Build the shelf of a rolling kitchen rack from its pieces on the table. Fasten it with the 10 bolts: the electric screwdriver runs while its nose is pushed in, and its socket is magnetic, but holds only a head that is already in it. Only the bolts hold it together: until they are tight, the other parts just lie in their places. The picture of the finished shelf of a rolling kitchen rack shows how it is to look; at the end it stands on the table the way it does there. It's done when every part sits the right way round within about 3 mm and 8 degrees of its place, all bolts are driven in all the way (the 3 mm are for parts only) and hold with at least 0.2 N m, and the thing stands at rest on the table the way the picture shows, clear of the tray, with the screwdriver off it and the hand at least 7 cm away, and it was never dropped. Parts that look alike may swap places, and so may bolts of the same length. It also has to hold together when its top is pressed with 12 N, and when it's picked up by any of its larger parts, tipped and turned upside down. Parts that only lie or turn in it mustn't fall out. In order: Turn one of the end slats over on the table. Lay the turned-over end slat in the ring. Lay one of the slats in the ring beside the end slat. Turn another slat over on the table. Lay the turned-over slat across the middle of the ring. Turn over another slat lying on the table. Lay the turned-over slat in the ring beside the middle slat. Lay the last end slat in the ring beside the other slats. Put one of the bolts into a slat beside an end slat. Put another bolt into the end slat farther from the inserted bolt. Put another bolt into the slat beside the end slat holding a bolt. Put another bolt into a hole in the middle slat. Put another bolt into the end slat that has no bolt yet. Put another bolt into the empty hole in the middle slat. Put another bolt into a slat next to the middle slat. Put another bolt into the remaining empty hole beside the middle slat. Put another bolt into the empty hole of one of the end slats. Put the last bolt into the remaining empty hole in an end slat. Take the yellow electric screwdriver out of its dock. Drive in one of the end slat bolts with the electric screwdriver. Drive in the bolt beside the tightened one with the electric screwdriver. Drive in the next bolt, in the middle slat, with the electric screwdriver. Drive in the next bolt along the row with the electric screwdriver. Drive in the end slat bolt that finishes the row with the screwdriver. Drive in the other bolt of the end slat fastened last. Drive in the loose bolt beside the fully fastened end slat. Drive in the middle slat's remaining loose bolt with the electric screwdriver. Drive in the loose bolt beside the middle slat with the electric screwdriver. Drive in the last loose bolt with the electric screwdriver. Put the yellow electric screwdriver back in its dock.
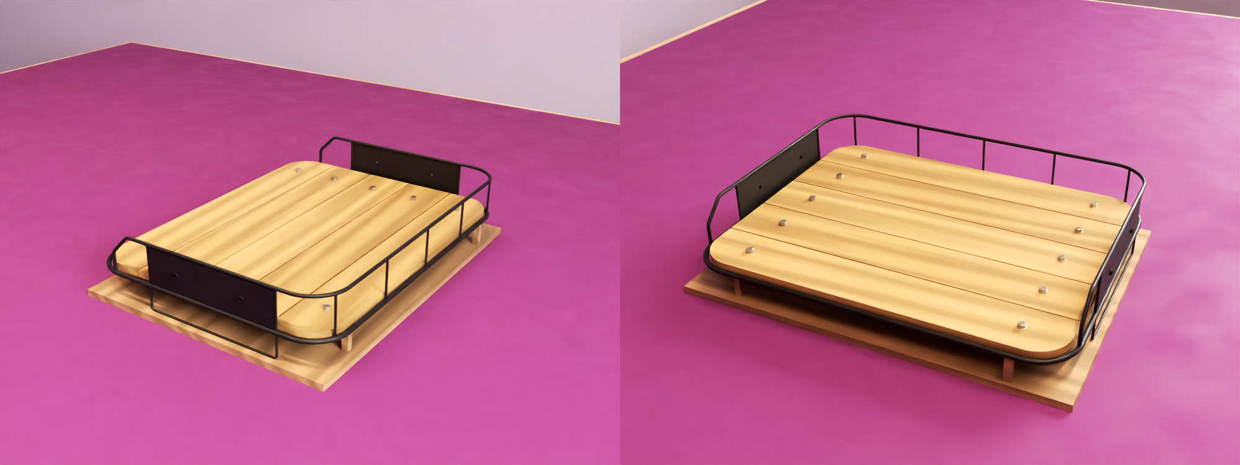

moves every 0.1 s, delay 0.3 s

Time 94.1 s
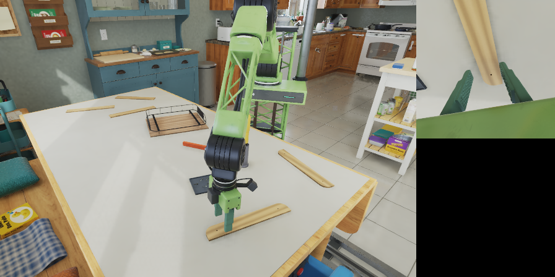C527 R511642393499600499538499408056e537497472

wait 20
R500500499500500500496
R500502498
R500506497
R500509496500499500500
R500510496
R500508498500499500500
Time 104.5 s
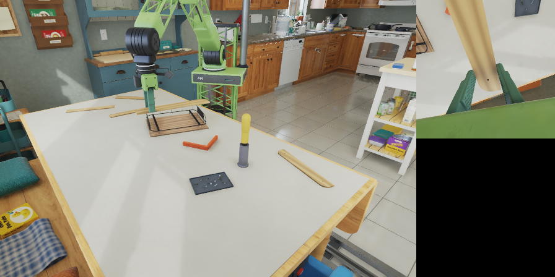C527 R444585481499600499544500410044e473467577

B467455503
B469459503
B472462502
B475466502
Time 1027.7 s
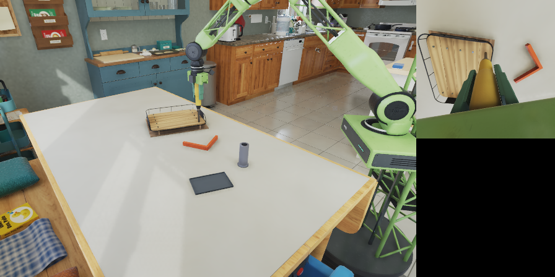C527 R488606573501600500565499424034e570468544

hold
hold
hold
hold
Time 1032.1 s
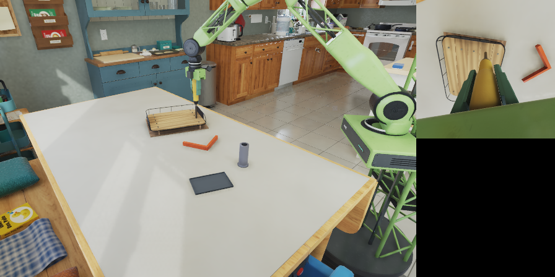C527 R485604584500600500565500424034e570471550

R499505500
R500505500
hold
R499505500
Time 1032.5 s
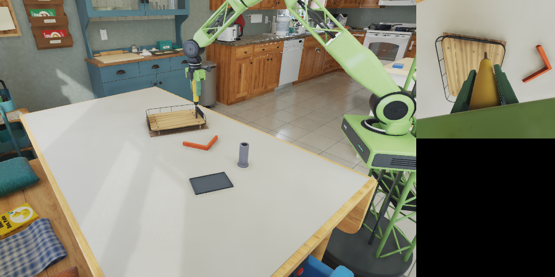C527 R485605584500600500565500424034e570471550

hold
R499506501
hold
hold
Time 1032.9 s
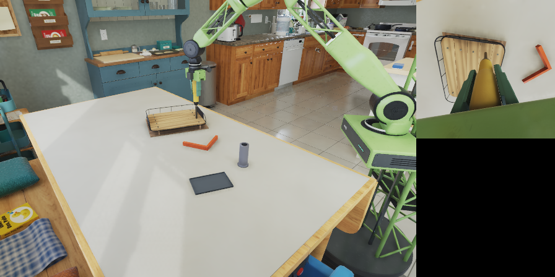C527 R485605584501600500565499424034e569471550

hold
hold
hold
hold
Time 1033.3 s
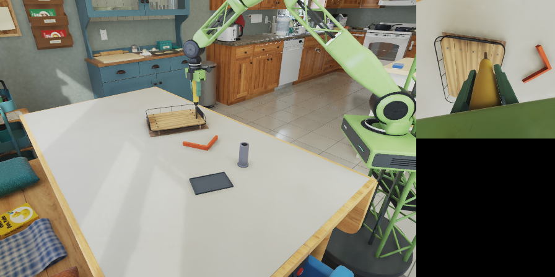C527 R485605584501600500565499424034e569472550

hold
hold
hold
R499506500
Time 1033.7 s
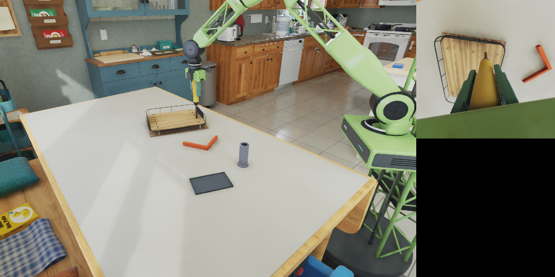C527 R485605584501600499565499424034e569472550

hold
hold
hold
hold
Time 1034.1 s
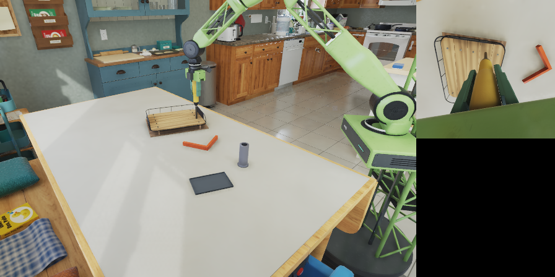C527 R485605584501600500565499424034e569472550

hold
hold
hold
hold
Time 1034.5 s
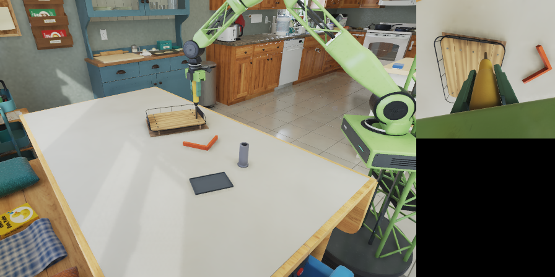C527 R485605584501600500565499424034e569472550

hold
hold
hold
R500505501
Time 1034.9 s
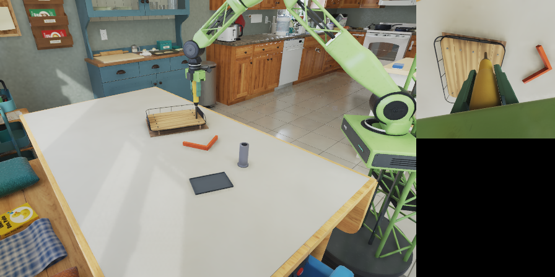C527 R485605584501600500565499424034e569472550

hold
R499506501
R499506500
hold
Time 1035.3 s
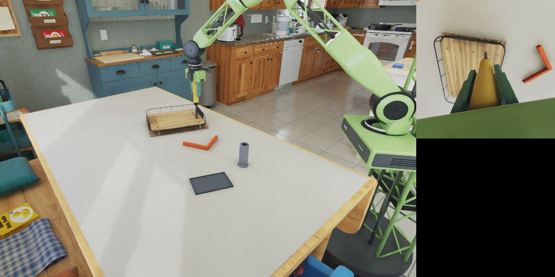C527 R485606584500600500565499424034e569472550

hold
hold
hold
R499506501
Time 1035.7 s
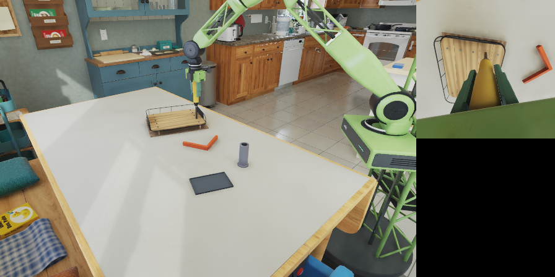C527 R485606584501600500565499424034e569472550

hold
hold
hold
hold
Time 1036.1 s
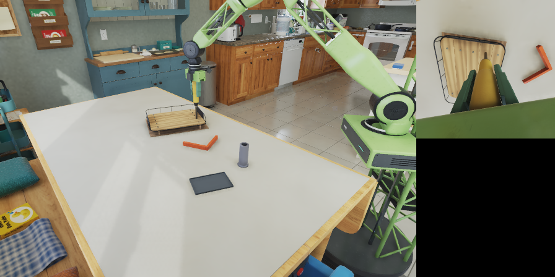C527 R485606584501600499565499424034e569472550

hold
R500506500
hold
hold
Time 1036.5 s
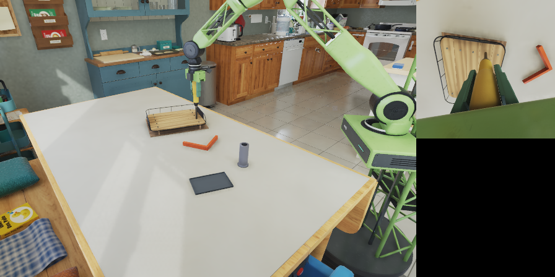C527 R485606584501600500565499424034e569472550

R499506501
R499507501
hold
hold
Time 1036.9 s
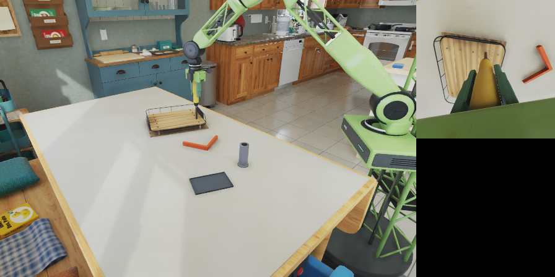C527 R485606584500600500566499425034e569472550

hold
hold
hold
hold
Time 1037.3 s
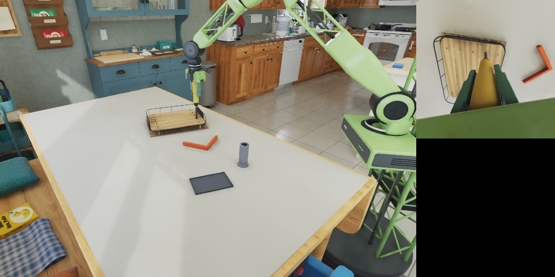C527 R485606584501600500565499424034e569472550

R500506500
hold
hold
R499507501
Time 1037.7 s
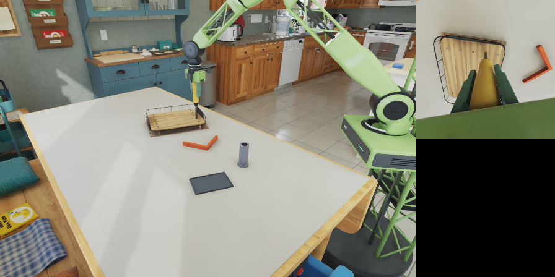C527 R485606584501600499565499424034e569472550

hold
hold
hold
hold
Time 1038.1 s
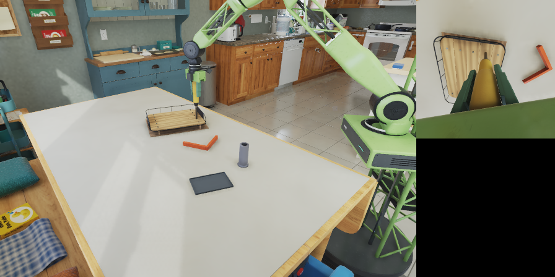C527 R485606584500600500565499424034e569472550

hold
hold
hold
hold
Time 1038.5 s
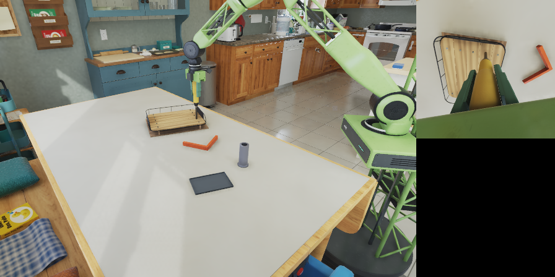C527 R485606584500600500565499424034e569472550

hold
hold
hold
hold
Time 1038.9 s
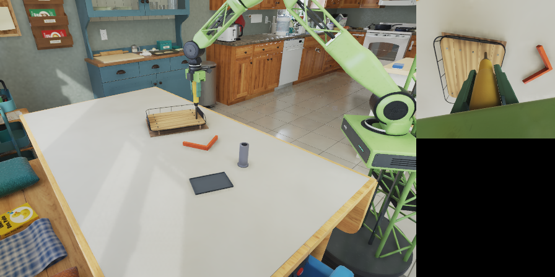C527 R485606584501600500565499424034e569472550

hold
hold
hold
hold
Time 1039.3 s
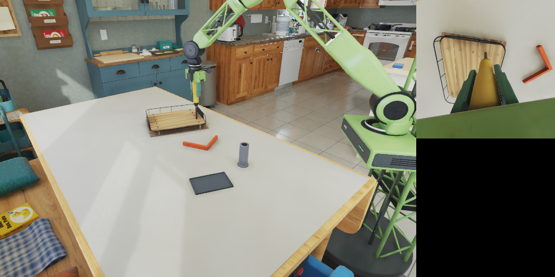C527 R485606584501600499565499424034e569472550

hold
hold
hold
hold
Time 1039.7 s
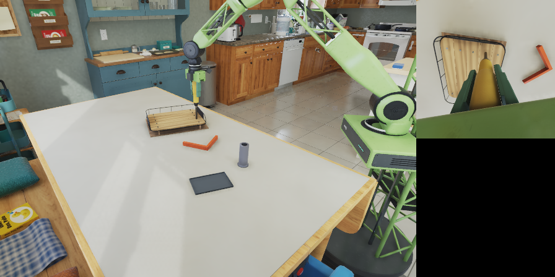C527 R485606584501600499565499424034e569472550

hold
hold
hold
hold
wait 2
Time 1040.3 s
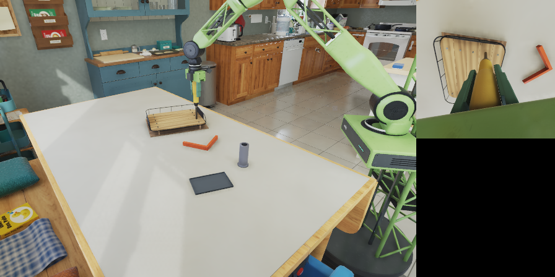C527 R485606584501600499565499424034e569472550

hold
hold
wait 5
R499505500
R499503500
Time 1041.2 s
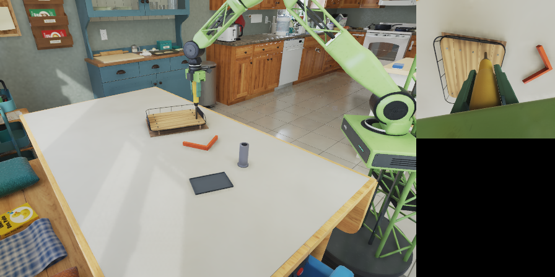C527 R485606584501600499565499424034e569472550

R500499500
R500494501
R499492502
R498489504
R497489511
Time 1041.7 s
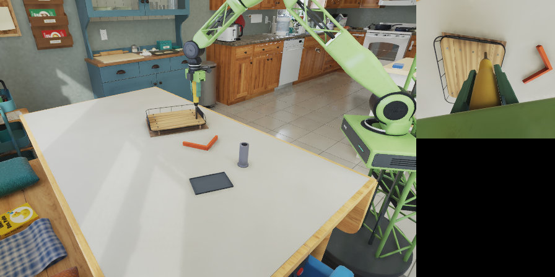C527 R485605584501600500565499424034e569472550

R495493518
R493499521
R493500520
R496501513
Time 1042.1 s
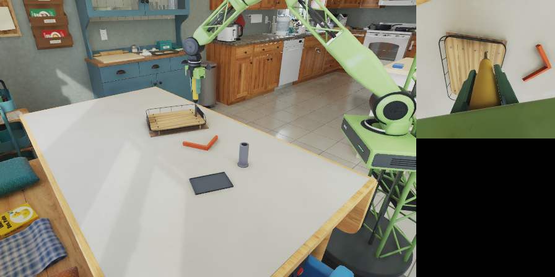C527 R484601586500600500565500424034e570471550

R498502506
R500501502
R500500501
R500500500
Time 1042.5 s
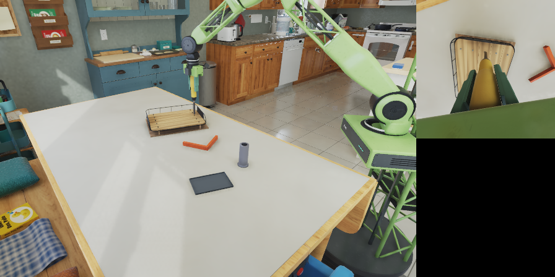C527 R481602594500600500565500424034e569474555

hold
hold
hold
hold
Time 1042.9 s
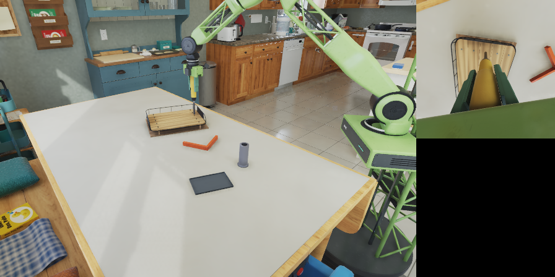C527 R481602594500600500565500424034e569475555

hold
hold
hold
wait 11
R500502500
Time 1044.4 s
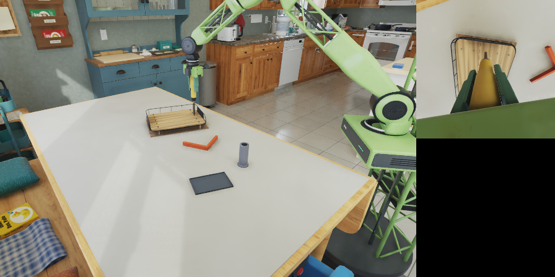C527 R481602594500600500565500424034e569475555

R500505500
R500506500
R501506500
R500506500
R500504500
hold
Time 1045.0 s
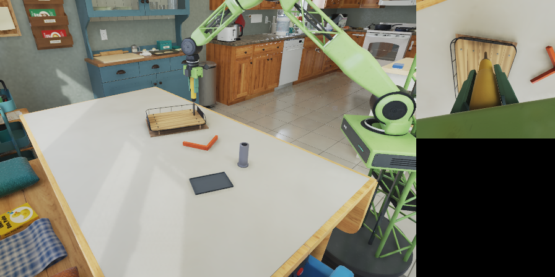C527 R481604594500600500565500424034e568475556

R500505500
hold
R500505500
R500505500
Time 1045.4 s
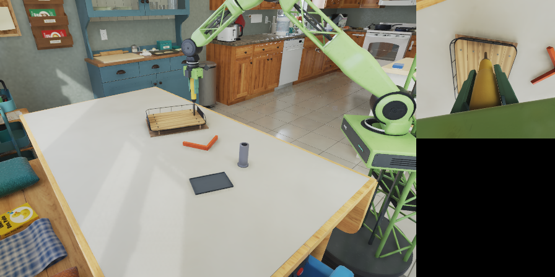C527 R481605595500600500565500424034e568476556

hold
R500506499
hold
hold
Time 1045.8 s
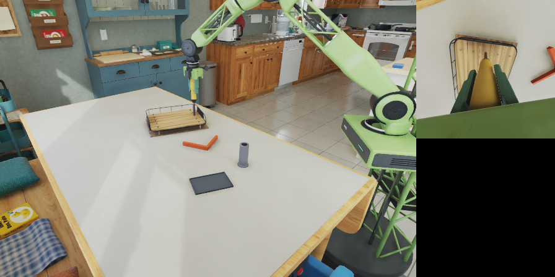C527 R481605595500600500565500424034e568476556

hold
hold
R499506500
hold
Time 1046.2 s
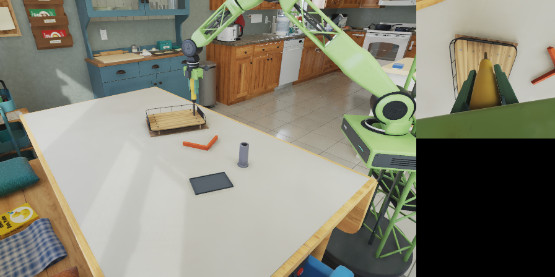C527 R481605594500600501565501424034e568476556

R500506500
hold
hold
hold
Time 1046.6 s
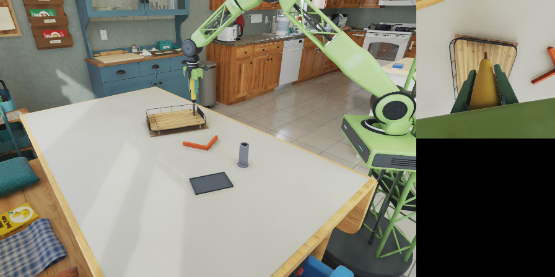C527 R481605594500600500565500424034e568476556

hold
R500506500
R500507500
hold
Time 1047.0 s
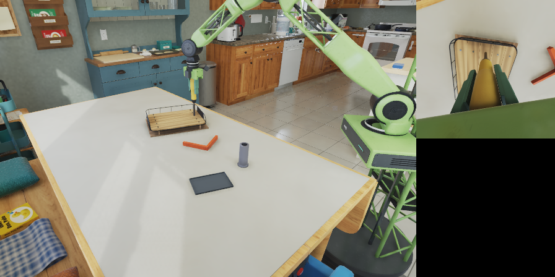C527 R481605594500600500565500424034e568476556

hold
hold
hold
hold
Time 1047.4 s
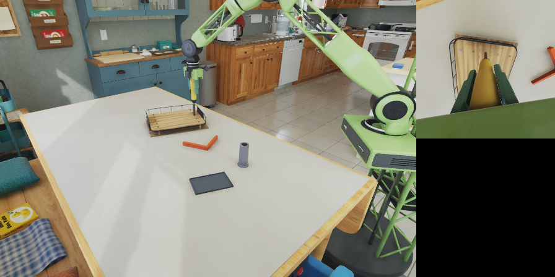C527 R481605595500600500565500424034e568476556

hold
hold
hold
hold
